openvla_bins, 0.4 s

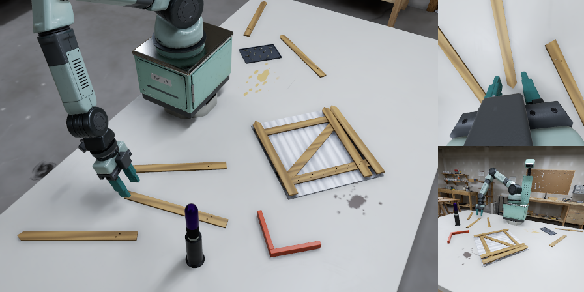R -244 108 1148, 32 74 60, -33 68 -66, 44. Camera 958, 0 -69 -72

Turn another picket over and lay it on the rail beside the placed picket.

125 133 138 128 129 127 120
